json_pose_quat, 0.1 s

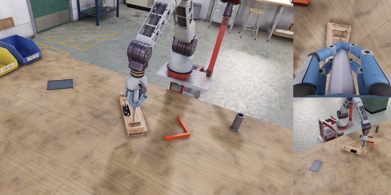R 866 -56 161, 1 -2 -100, 76 -65 3, 0, tips 20 -6 143, 18 5 145, -18 3 145, -18 -8 146. Base. Camera 1562 265 764, -75 -28 -59, -42 91 9
{"arm": {"position": [0.866, -0.056, 0.161], "rotation": [0.014, 0.907, 0.421, 0.001], "gripper": 0.000, "thumb": [0.020, -0.006, 0.143], "index": [0.018, 0.005, 0.145], "middle": [-0.018, 0.003, 0.145], "ring": [-0.018, -0.008, 0.146]}, "base": [0.000, 0.000, 0.000]}

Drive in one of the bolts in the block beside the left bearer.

{"arm": {"position": [0.866, -0.055, 0.162], "thumb": [0.018, 0.013, 0.131], "index": [0.018, -0.030, 0.119], "middle": [-0.018, -0.033, 0.118], "ring": [-0.018, 0.031, 0.119]}}
